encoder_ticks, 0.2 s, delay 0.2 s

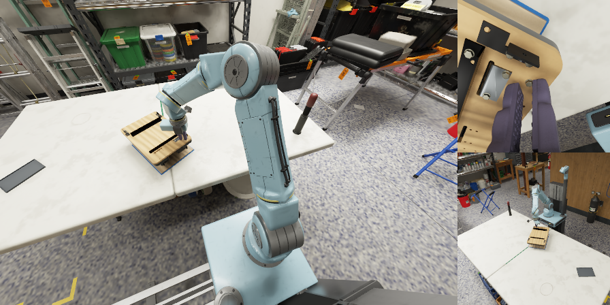R joints 4 33 36 99 -40 65 -136, 531 186 115, 0 1 -100, -35 -94 -1, 10. Torso joints 388. Base. Camera 11 159 609, 59 -21 -78, -34 -94 0
2091,2423,2459,3180,1590,2782,503,10,388,0,0,2048

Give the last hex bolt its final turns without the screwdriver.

2090,2426,2457,3181,1589,2778,506,10,388,0,0,2048
